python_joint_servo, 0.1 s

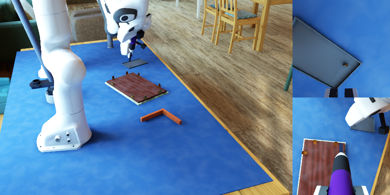R joints 17 -3 26 137 46 34 -110, 435 31 270, -2 50 -86, 90 39 21, 31. L joints 4 11 5 152 -4 17 -22, 475 291 76, 0 0 -100, -57 -82 -1, 9. Camera 60 -1442 758, 25 84 -49, 96 -29 -2
right.servo_j([0.293, -0.048, 0.461, 2.384, 0.807, 0.585, -1.917])
right.gripper.move(0.031)
left.servo_j([0.066, 0.198, 0.086, 2.655, -0.071, 0.289, -0.378])
left.gripper.move(0.009)

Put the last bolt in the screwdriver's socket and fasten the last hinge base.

right.servo_j([0.308, -0.084, 0.476, 2.392, 0.810, 0.587, -1.891])
right.gripper.move(0.000)
left.servo_j([0.097, 0.187, 0.060, 2.655, -0.051, 0.298, -0.226])
